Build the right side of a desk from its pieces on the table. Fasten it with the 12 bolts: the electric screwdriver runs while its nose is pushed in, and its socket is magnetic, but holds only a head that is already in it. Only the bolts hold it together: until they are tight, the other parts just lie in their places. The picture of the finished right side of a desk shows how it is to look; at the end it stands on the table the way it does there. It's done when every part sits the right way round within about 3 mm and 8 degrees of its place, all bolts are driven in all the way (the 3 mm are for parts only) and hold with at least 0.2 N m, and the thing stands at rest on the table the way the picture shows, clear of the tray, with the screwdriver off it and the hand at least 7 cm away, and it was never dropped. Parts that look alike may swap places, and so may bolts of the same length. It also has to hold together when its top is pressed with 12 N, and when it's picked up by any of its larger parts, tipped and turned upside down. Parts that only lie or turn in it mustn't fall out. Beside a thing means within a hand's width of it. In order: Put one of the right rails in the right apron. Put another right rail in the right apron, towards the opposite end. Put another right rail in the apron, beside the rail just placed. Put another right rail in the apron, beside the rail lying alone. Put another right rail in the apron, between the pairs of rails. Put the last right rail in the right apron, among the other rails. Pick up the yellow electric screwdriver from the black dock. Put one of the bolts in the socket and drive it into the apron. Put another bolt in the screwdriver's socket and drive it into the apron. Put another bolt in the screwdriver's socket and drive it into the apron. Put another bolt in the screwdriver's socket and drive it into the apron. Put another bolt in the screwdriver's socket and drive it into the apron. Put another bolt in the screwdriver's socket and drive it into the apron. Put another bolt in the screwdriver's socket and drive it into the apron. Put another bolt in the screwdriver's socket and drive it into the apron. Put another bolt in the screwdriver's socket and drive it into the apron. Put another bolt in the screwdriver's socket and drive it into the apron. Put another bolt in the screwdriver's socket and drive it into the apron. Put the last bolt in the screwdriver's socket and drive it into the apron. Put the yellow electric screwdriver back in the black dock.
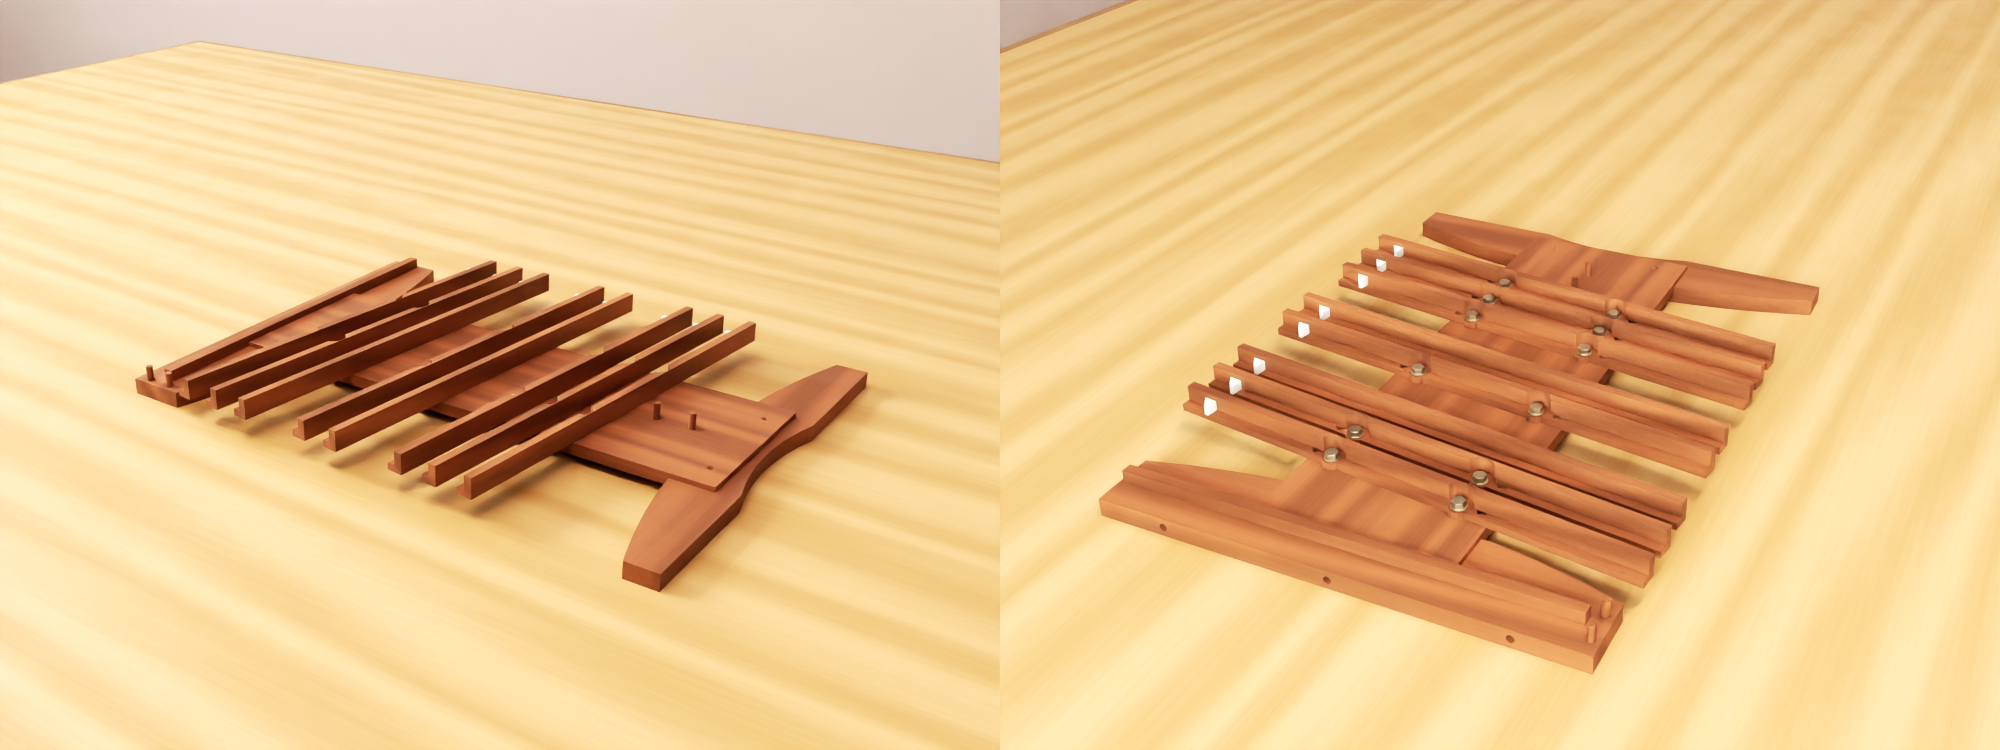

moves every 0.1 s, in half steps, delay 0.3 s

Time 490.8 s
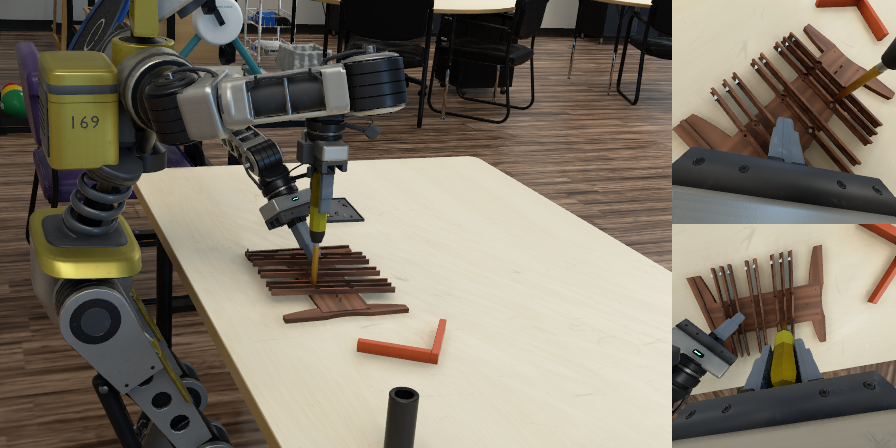C520 R503640649500600500537499407031e519568581 L502674675551576460438500421000e437625758

hold
R501510498
hold
hold
hold
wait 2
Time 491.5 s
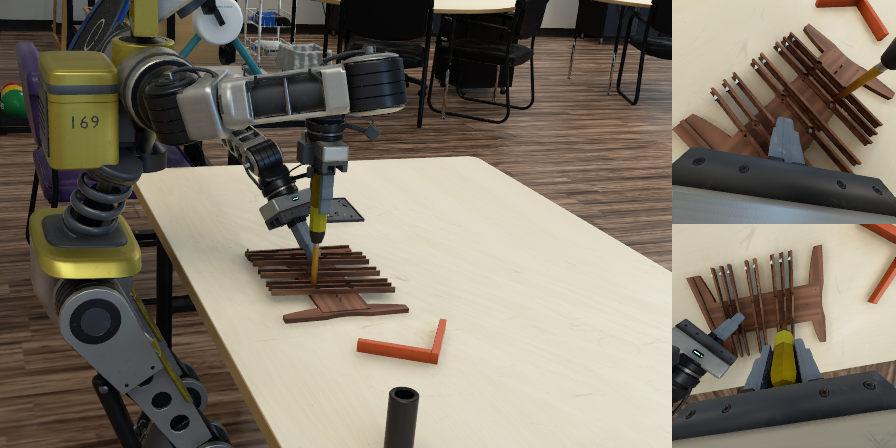C520 R503640649500600500537500407031e519568581 L502674675551576460438500421000e437625758

hold
hold
hold
hold
hold
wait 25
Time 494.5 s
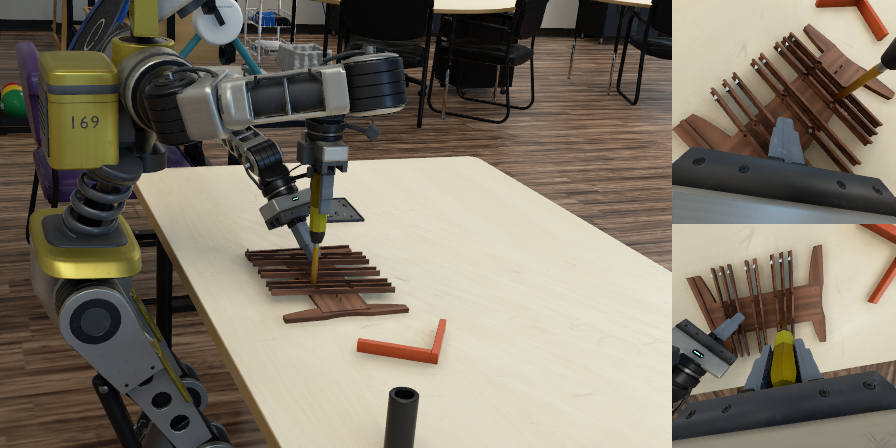C520 R503640649500600500537500407031e519568581 L502674675551576460438500421000e437625758

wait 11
R501506498
R501502498
R503494499
R502486501e496486500
R500476500
R500462500
R500462500 L499504502
R500466500 L499500502
